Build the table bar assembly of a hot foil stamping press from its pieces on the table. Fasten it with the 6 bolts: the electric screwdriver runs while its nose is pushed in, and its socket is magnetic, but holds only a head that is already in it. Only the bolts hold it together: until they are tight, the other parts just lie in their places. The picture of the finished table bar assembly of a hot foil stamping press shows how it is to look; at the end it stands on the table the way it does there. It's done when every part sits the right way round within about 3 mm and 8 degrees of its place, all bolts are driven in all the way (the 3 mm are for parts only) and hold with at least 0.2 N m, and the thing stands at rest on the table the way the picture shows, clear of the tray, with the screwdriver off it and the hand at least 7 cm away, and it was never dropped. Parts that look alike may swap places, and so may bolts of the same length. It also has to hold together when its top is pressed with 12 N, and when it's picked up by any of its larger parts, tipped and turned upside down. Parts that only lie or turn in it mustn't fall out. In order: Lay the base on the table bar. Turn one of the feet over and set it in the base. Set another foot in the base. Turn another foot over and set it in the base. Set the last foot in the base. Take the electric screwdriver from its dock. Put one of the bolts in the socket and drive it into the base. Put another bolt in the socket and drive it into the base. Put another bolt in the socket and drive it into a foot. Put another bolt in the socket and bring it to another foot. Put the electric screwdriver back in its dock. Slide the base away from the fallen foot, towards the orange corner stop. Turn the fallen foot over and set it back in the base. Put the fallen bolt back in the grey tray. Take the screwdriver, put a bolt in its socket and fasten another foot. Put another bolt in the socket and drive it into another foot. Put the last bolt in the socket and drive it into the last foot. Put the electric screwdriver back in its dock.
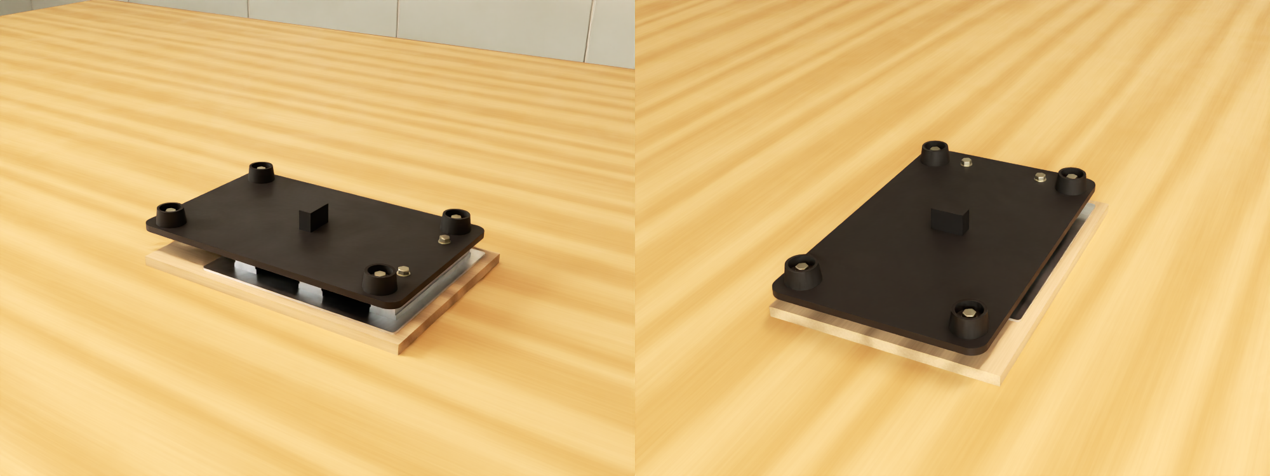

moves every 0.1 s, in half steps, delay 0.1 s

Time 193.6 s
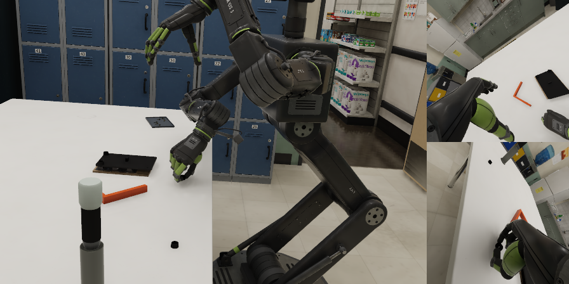C518 R487623535481597513446501416005t518534606i518562607m507545562r490543556l478542551e490588622 L479533512501600500598500521096t515512623i521394624m504394625r487393622l472396602e532533467

R501498504474500459500
R499498504474500459500
R499502504474500459500
R498504502474500459500
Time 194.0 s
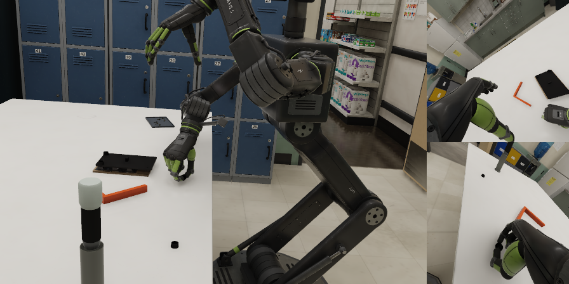C518 R488624535516598490446501416005t518534606i518562607m507545562r490543556l478542551e491592635 L480533512501600500598500521096t515512623i521394624m504394625r487393622l472396602e532533467

R500504502474500461500
R500506502477502467500
R498508502482502472500
R500508502487500478500
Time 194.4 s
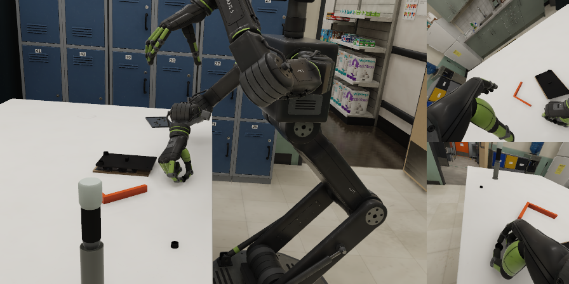C518 R489625534538589475446500416005t518534606i518562607m507545562r490543556l478542551e494595641 L480533512501600500598500521096t515512623i521394624m504394625r487393622l472396602e532533467

R500506502490500487500
R502502502495500495500
Rt500502499i501497499
R502500502t500501500i500499500
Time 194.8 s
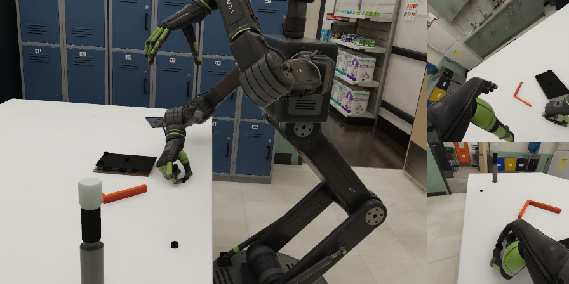C518 R489625534546584470446500416005t518534606i518561607m507545562r490543556l478542551e495596643 L480533512501600500598500521096t515512623i521394624m504394625r487393622l472396602e532533466

Rt500498500i500502500
Rt500497501i499503500
hold
Rt500498500i500501500m500499502r500499502l500499501
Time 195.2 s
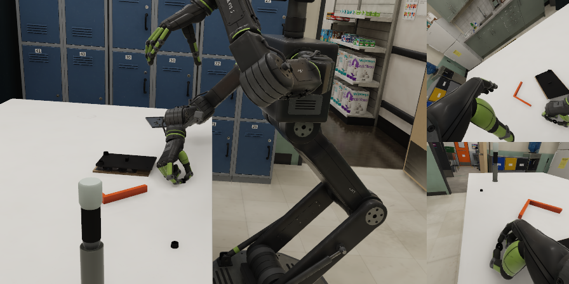C518 R489626534546584471446500416008t518532606i518564607m507545562r490543556l478542551e495596643 L480533511501600500598500521096t515512623i521394624m504394625r487393622l472396602e532533466

Rt499495500i499503500m500499506r500498504l501498503
Rr500497505l501498505
Ri500503500m500500506r500499506l500500504
Rt500498500m500500506l500500502
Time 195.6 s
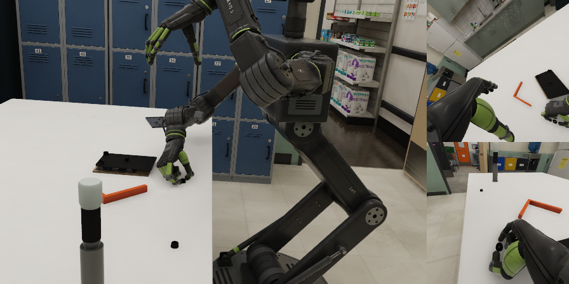C518 R489626534546584471446500416013t517527606i517567607m507544568r490540561l479540555e495596643 L480533511501600500598500521096t515512623i521394624m504394625r487393622l472396602e532533466

Rr500501503l500500502
Rm500500503r500500502
Rl500500502
Rr500499501
Rl500500501
Rr500500501l501499501
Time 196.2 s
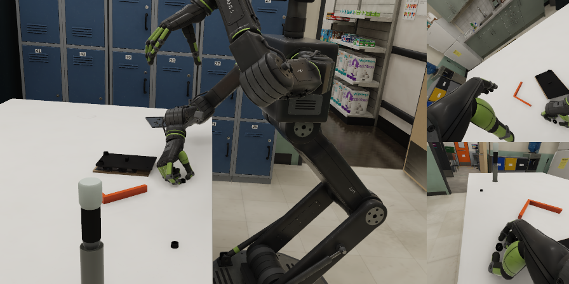C518 R489626534546584471446500416015t517526606i518568607m507544574r490540566l479539559e495596643 L480533512501600500598500521096t515512623i521394624m504394625r487393622l472396602e532533467

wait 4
R500498502503500506500
R500496502508500513500
R500494500513500522500
R502494500518500528500
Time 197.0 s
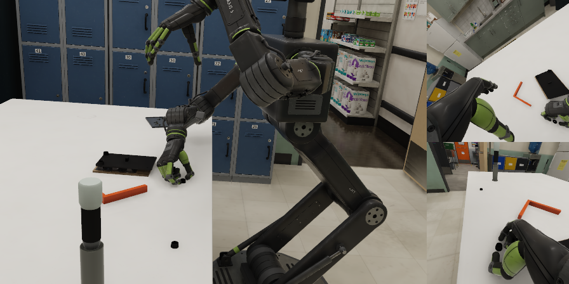C518 R488626534542587473446500416015t517526606i518568607m507544574r490540566l479539559e495596642 L480533512501600500598500521096t515512623i521394624m504394625r487393622l472396602e532533467

R502496502521500533500
R502496500521500535500
R502498502521500533500
R502498502518500530500
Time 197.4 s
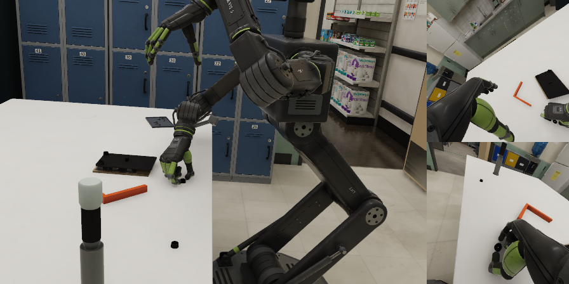C518 R488626534517598489446500416015t517526606i518568607m507544574r490540566l479539559e492593635 L480533511501600500598500521096t515512623i521394624m504394625r487393622l472396602e532533466

R500500502516500524500
R500500502510500517500t500503500i500497500
R501500504505500509500t500502500i500499500e492490489
R502498502503500504500t500504499i500497499m500500497r500500497l500500498
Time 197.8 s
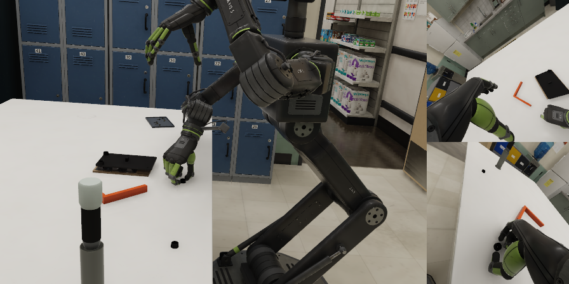C518 R487626535502600499446500416014t517526606i518567607m507544574r490540566l479539559e491591631 L480533511501600500598500521096t515512623i521394624m504394625r487393622l472396602e532533467

Rt500504499i500496499l500500497
Rm500500497r500500497l501500497
Rt500503500i500497500m500500497r500500497l501500497
Rm500500497r500500497
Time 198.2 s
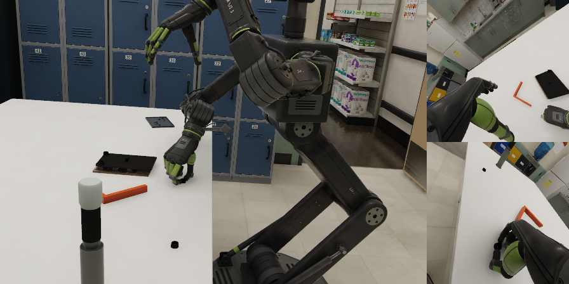C518 R487626535500600500445500416007t517531605i518563606m507544570r490540563l479539556e490590631 L480533512501600500598500521096t515512623i521394624m504394625r487393622l472396602e532533467

Rt500502500i500498500m500500497r500500497l500500498
Rt500502499i500497499m500500497r500500497l500500498
Rt500503499m500500497l500501498
Rt501503499i501497499m500500497r500501498
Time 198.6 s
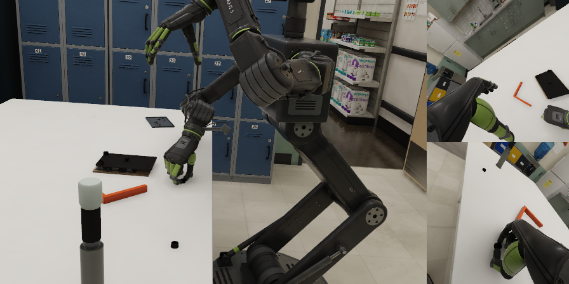C518 R487626535500600500446500416005t517533605i518561606m507544567r490540560l479539554e490590631 L480533512501600500598500521096t515512623i521394624m504394625r487393622l472396602e532533467

Rl500501499
Rt501503499m500501498r499501498l500501499
Ri500496499
Rr500501499l500501499
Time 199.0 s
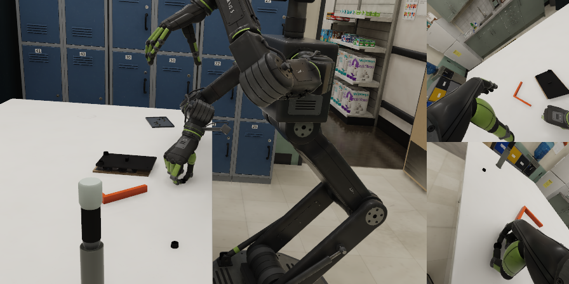C518 R487626535501600500445500416004t518533605i519561607m507544564r490541557l479540552e490590631 L480533512501600500598500521096t515512623i521394624m504394625r487393622l472396602e532533467

Rt500504499
Rr500502499l500501499
hold
hold
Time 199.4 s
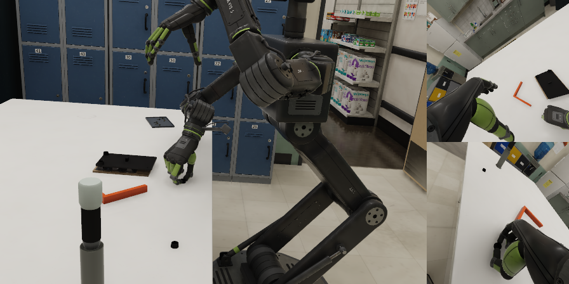C518 R487626535501600500446500416005t518533606i518561607m507545563r490542556l478542551e490590631 L480533511501600500598500521096t515512623i521394624m504394625r487393622l472396602e532533467

hold
R500498502
R502488502
R500476502
R494464503
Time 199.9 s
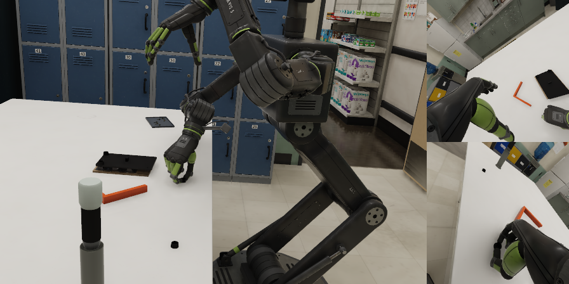C518 R487624535501600500445501416004t518533606i518561607m507545563r490543556l478542551e490590631 L480533511501600500598500521096t515512623i521394624m504394625r487393622l472396602e532533467

R483458507i501495498
R460460516
R439466525
R425472529
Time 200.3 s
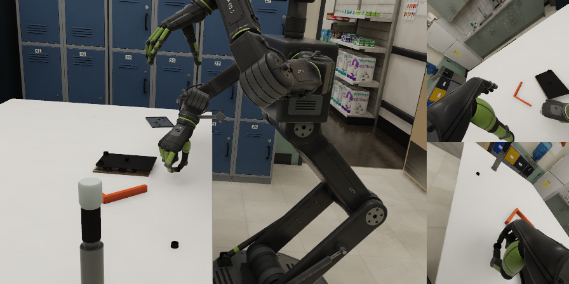C518 R480617537500600500445500416004t518533606i518561607m507545563r490543556l478542551e487586631 L480533511501600500598500521096t515512623i521394624m504394625r487393622l472396602e532533467

R421478529
R427484529
R441490525
R458500518
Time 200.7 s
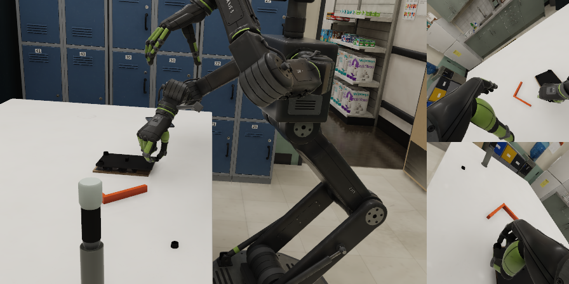C518 R464613543501600500445500416004t518533606i518561607m507545563r490543556l478542551e483581638 L479533512501600500598500521096t515512623i521394624m504394625r487393622l472396602e532533467

R475508512
R487506506
hold
hold
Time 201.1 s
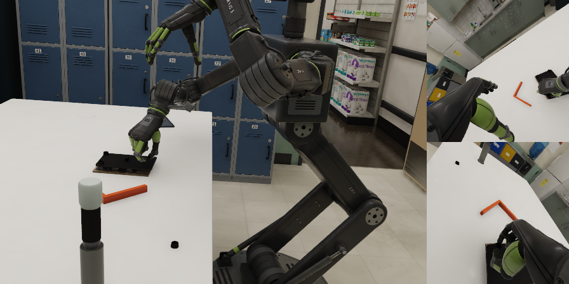C518 R459614545501600500446500416004t518533606i518561607m507545563r490543556l478542551e482581640 L480533512501600500598500521096t515512623i521394624m504394625r487393622l472396602e532533467

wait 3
R502498502
hold
hold
R502508502
R502518500
R504520501
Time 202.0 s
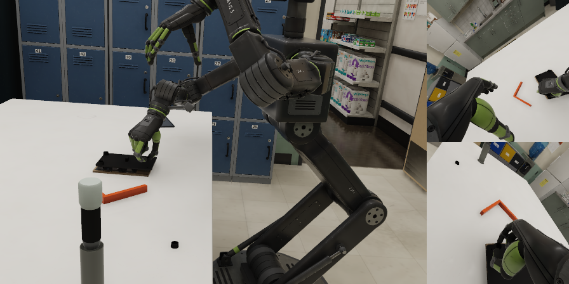C518 R459615545500600500445500416004t518533606i518561607m507545563r490543556l478542551e482581640 L480533511501600500598500521096t515512623i521394624m504394625r487393622l472396602e532533467

R505514503
R503510504
R501508504
R502506502
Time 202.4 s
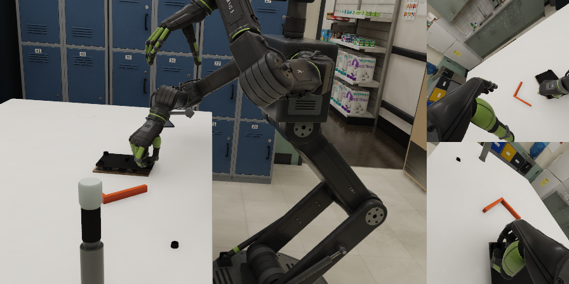C518 R459619545501600500445500416004t518533606i518561607m507545563r490543556l478542551e484583640 L480533512501600500598500521096t515512623i521394624m504394625r487393622l472396602e532533467

R502506502
hold
R500500502
hold
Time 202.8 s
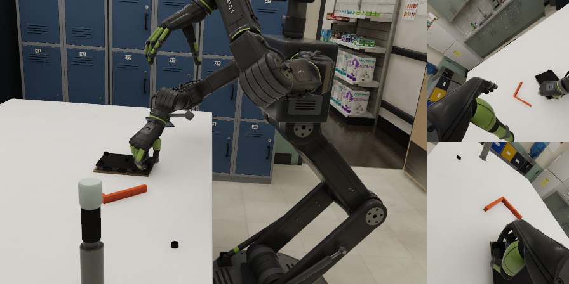C518 R460620545500600500445500416004t518533606i518561607m507545563r490543556l478542551e484583640 L480533512501600500598500521096t515512623i521394624m504394625r487393622l472396602e532533467

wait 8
Lm500502500
Li498500500m500519499r500511501l500502501
Li496500500m500544485r500542494l502524507
Li495500500m502554462r502563467l506554496
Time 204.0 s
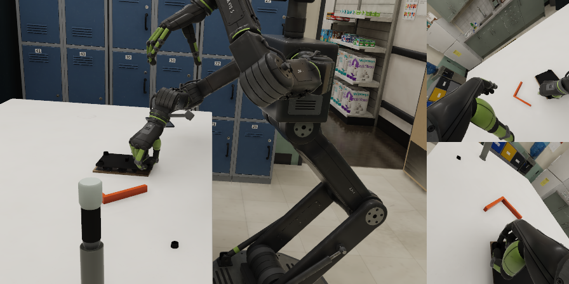C518 R459620545500600500445500416005t518533606i518561607m507545563r490543556l478542551e484583640 L480533511501600500598500521096t515512623i520394624m504408625r487402622l472398604e532533467

Lm502539457r503549448l507560467
Li498500500m502516471l505536455
Ll501509467
Lm500501494r500500496l500499486
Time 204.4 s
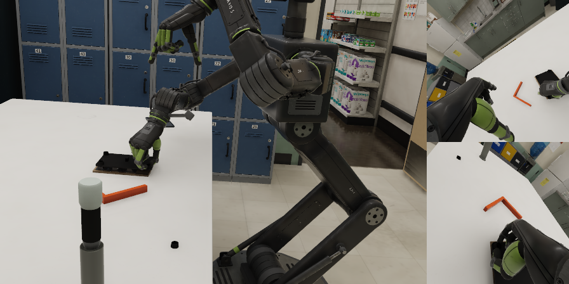C518 R459620545500600500445500416005t518533606i518561607m507545563r490543556l478542551e484583640 L480533511501600500598500521071t515512623i515395624m506457580r490461572l479463569e532533467

Lm500500495r500500498l500499496
Lr500499496l500499497
hold
Lr500500498
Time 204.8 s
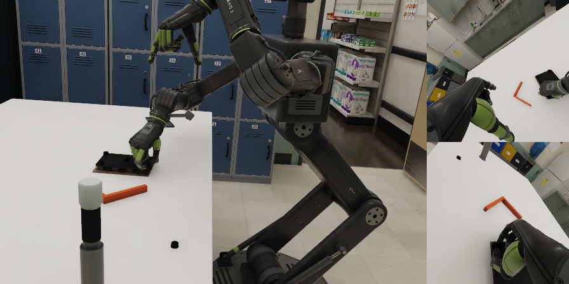C518 R459620545500600500445500416005t518533606i518561607m507545563r490543556l478542551e484583640 L480533511501600500598500521072t515512623i515394624m506457574r490460567l478461560e532533467

Rt500506497i501494497l500500501 L502500502t500496501i500504501r500500499
Rt501513494i502488494m500500502r500499502l500499502 L503510493t500488502i500511502e519502489
Rt502520489i504482489 L503522481t500487501i500514501e541502478
Rt502522487i504480487m500500501r499500500l501500500e496494503 L508536469t500489498i500513495e562502469
R503500504t502518490i504483490m500500499r500501499l500500499 L510546458t500491493i500511489
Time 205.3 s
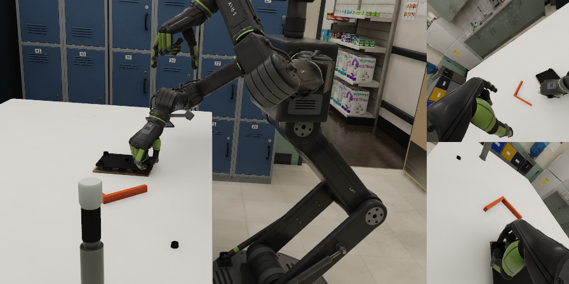C518 R459620545500600500445500416004t518533606i518561607m507545565r490542558l478541552e484583640 L480536509501600500598500521055t515501625i515406626m506457574r490460566l478461560e536534464

Rt501507497i501493497m500500499 L511552448t500489486i501511483e577522471
Rt500499500i500501500r501500500l500500501 L512558444t501489485i501510488
Rt501497500i500503500l500500501 L514562441t501488489i501510494
Rt500499500i500501500 L514566443t501488495i501509499
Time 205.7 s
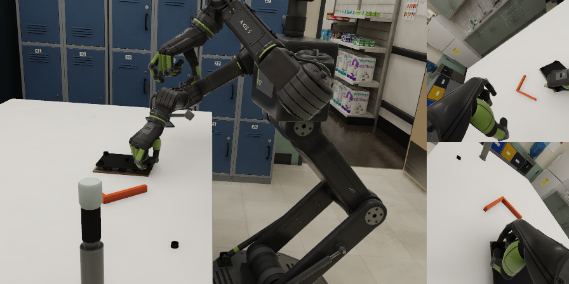C518 R459620545500600500445500416005t517533606i518561607m507545564r491543557l478541552e484582641 L482549496501600500598499521030t516485610i516424608m506457574r490460566l478461560e558539457

Rt500498500i500502500 L514566443i501505500
R500496502t499494501i499506500m500500502r499499502l500499501 L514568443t500498500i500503500
R502482502t500493501i499507500m500499505l501498503 L514570443t500501500
R502464502t500496500m500499507r500497504l501499502 L514572445t500501500
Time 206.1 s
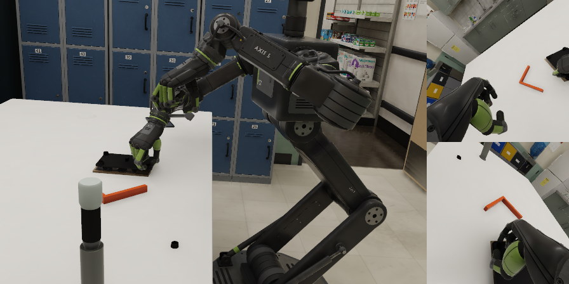C518 R460620545501600500445500416012t517528607i518566607m507545565r490542558l478540553e483582641 L485565483501600500598499521017t517476607i517431608m506457574r490460566l478461560e575540455

R500448512i500501500m500499507r500499505l501500502 L512574446t500500499i500502499
R497438525500502500500l500500502 L508572444t500496498i501505498m500500498r500499498l501500498
R494434541500504500500m500500503r500501503 L508570446t500492498i501508497m500500497r500500497l501500497
R490432554500506500500r500500502l500500502 L511570448t500499501i500498501m500500501r500500501l500500501
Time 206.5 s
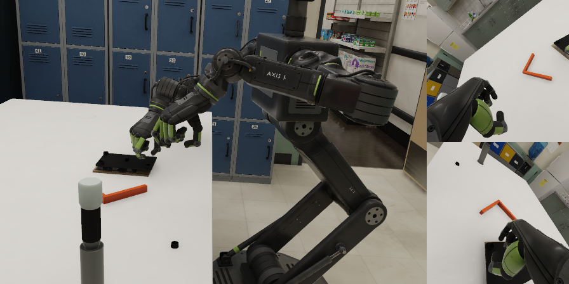C518 R459610547500600500445500417015t518526606i517569607m507543573r490540563l478540556e481579642 L486580472501600500598499521016t517476606i517434607m506457573r490460565l479461559e583538456

R487432564500506500500r500500502 L511572448t500501501r500500502l500500502
R488434568500506500500l500500502 L511574448
R488438572500506500500r500500501 L509572450
R491440576500506500500 L507568452
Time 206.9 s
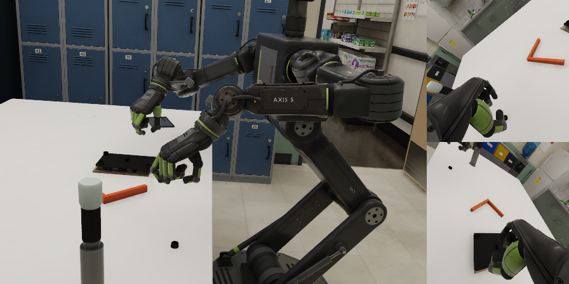C518 R457596560500600500441500419015t517526606i517568607m507543574r490541565l478540558e479573653 L488596460501600500598499521014t517474606i517432608m506457574r490460566l479461560e587536456

R491440576502506498500l501500501 L506560461
R490440574502506498500 L507550467
R490440572500508500500 L506536473
R492442574500508500500 L505526481
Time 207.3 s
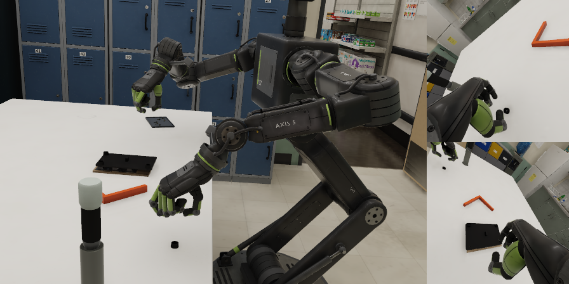C518 R455583577500600500437500422015t517526606i517568607m507543574r490541566l479539559e479567665 L490610450501600500598499521015t517474606i517432608m506457574r490460566l479461560e585538456

R493444578500506500500 L503514492
R494446582500506500500
R494452582502506500500
R494456582502506498500
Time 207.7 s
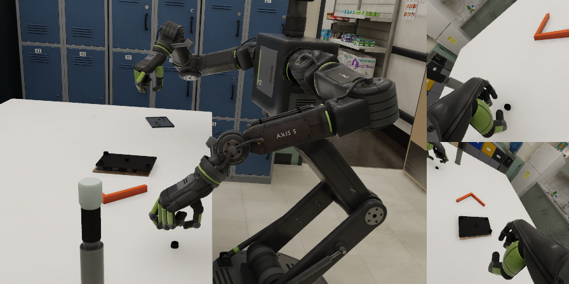C518 R453571593500600499433499426015t517526606i517568607m507543574r490541566l479540559e482560677 L490615447501600500598499521015t517474606i517432608m506457574r490460566l479461560e585539456

R492456582500506498500
R490456582500506500500
R490456582500506500500
R492458582500506500500
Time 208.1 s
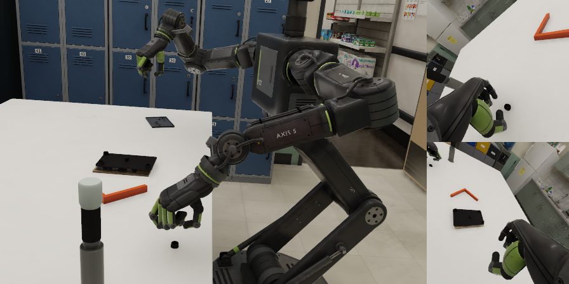C518 R451561611500600500430500429015t517526606i517568607m507543574r490541566l479540559e488555689 L490615448501600500598499521015t517474606i517432608m506457574r490460566l479461560e585539456

R492462572502506500500
R494468559502504500500
R494476545500504500500
R494486531
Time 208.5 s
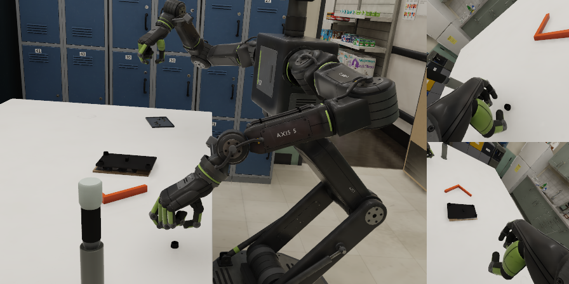C518 R449553628500600500427500432015t517526606i517568607m507543574r490541566l479540559e495550698 L490614448501600500598499521015t517474606i517432608m506457574r490460566l479461560e585539456

R496494517
hold
hold
R502498502
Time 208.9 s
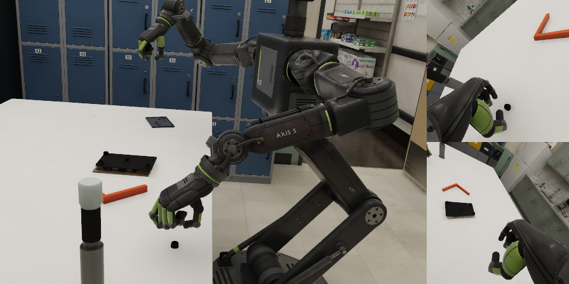C518 R448552631500600500426500433015t517526606i517568607m507543574r490541566l479540559e496549699 L490614448501600500598499521015t517474606i517432608m506457574r490460566l479461560e585539456

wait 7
L500500500
L500512500
L500524500
L500528500
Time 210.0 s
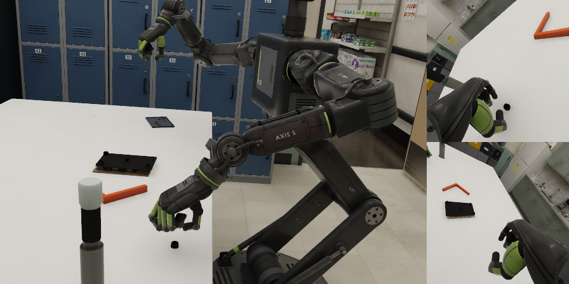C518 R449552631500600500426500433015t517526606i517568607m507543574r490541566l479540559e496549699 L490617447501600500598499521015t517474606i517432608m506457574r490460566l479461560e584540456

L500528500
L500526502
L500522502
L500518502
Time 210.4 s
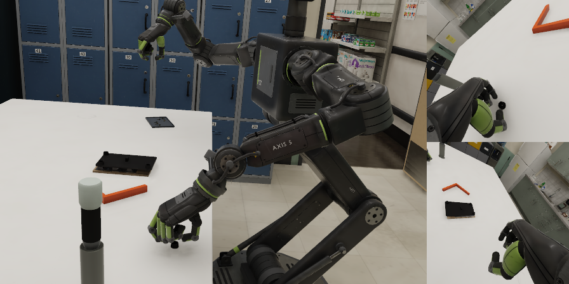C518 R449552631500600500426500433015t517526606i517568607m507543574r490541566l479540559e496549699 L489623447501600500598499521015t517474606i517432608m506457574r490460566l479461560e582542456

L500514502
L500506502
hold
L502498502t501499500i500501500
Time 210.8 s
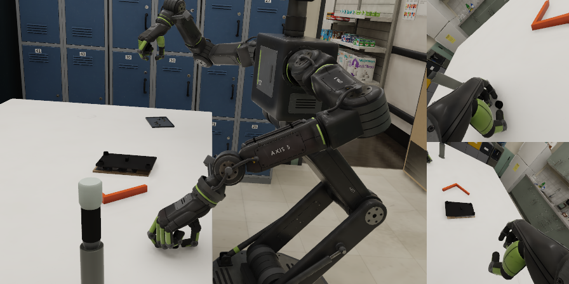C518 R449552631500600500426500433015t517526606i517568607m507543574r490541566l479540559e496549699 L489626447501600500598499521014t517473606i517432608m506457574r490460566l479461560e581544456

Lt500499500
Lt500496499i500504499m500500498r500500498l500500498
Lt500495499i500505498m500500497r500500497
Lm500500497r500500497l501500497
Lt501497499i501503499m500500497r500500497
Li500502500m500500497r500500497l501499498
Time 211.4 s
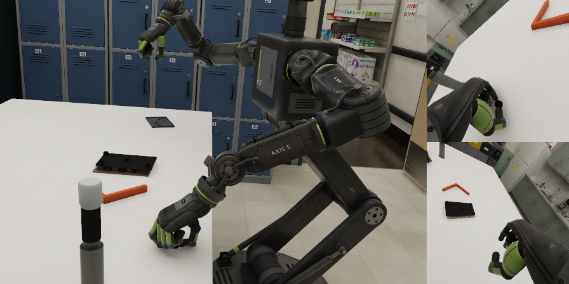C518 R449552631500600500426500433015t517526606i517568607m507543574r490541566l479540559e496549699 L489626447501600500598499521007t517469605i518436606m506457571r490460564l479461558e581544456

Lt500498500i500502500m500500497r500500497l500500498
Lt500502502i500499502m500500505r500500504l500501504
Lt500502501i500499501l500501504
Lt500498500i500502500m500499503r500500503l500500502
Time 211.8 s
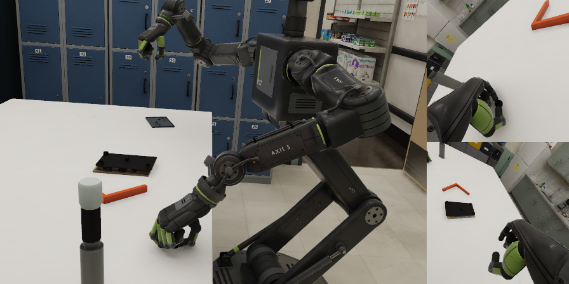C518 R449552631500600500426500433015t517526606i517568607m507543574r490541566l479540559e496549699 L490626447501600500598499521005t518467605i518438607m506457569r490460562l479461556e581544456

Lt500495498i500505498m500500497r500500497l500500497
Lr500500497l501500497
Lm500500497r500500497
Lm500500497r500500497l501499498
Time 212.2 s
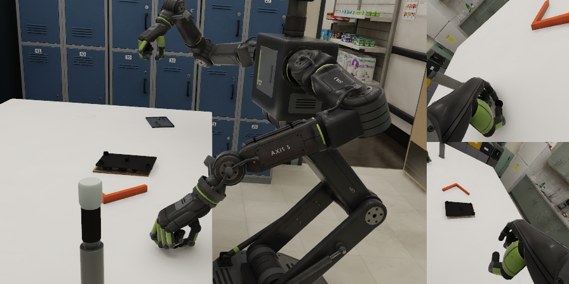C518 R449552631500600500426500433015t517526606i517568607m507543574r490541566l479540559e496549699 L489626447501600500598499521003t518467605i518439607m506457570r491460562l479461556e581544456

Lm500500497l500500498
Lt501496499i501504499m500500497r500500497l500500498
Lm500500497r499500497l500500498
Lm500500497l500499498
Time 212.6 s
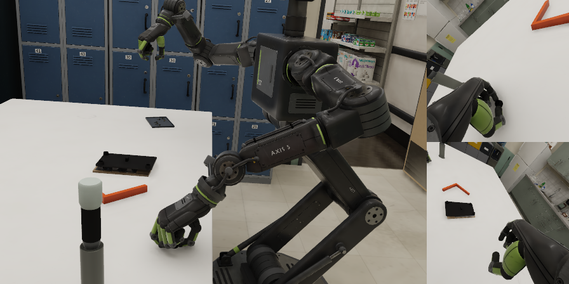C518 R449552631500600500426500433015t517526606i517568607m507543574r490541566l479540559e496549699 L489626447501600500598499521003t518466606i518439607m506457567r491460560l479461554e581544456

Lm500499498r500499498
Lm500499498l500499499
Lm500499499r500498499l500499499
Lm500499499
Ll500499499
Lr499498499
hold
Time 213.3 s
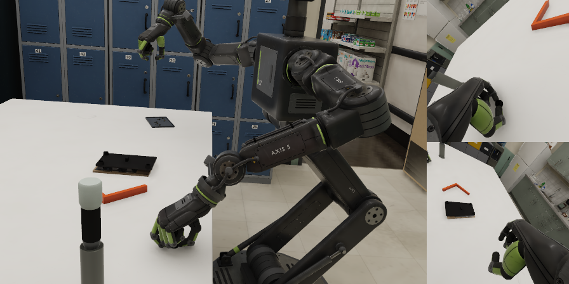C518 R449552631500600500426500433015t517526606i517568607m507543574r490541566l479540559e496549699 L489626447501600500598499521004t518466606i518439607m506455563r490457556l478458551e581544456

hold
L500492502i500505498
L500482502
L501472504
L499468508
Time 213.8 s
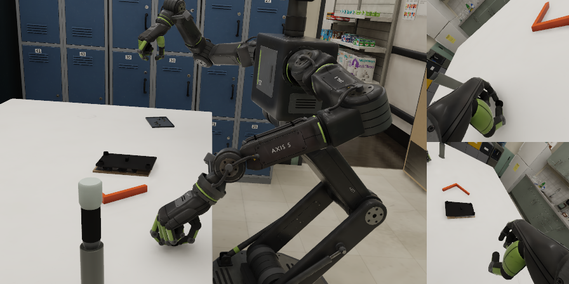C518 R449552631500600500426500433015t517526606i517568607m507543574r490541566l479540559e496549699 L489624448501600500598499521004t518466606i518439608m506455563r490457556l478458551e581543456

L495468521
L491466536
L488470554
L484476573
